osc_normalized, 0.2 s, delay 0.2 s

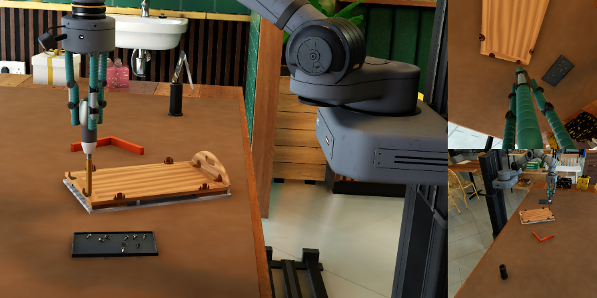R 595 -116 184, 0 -2 -100, -100 8 0, 37. Base. Camera 337 1227 528, -1 -96 -28, -100 -1 6

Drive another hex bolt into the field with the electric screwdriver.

[-0.001, -0.003, 0.022, 0.000, 0.000, 0.000, 0.69, 0.000, 0.000, 0.000]
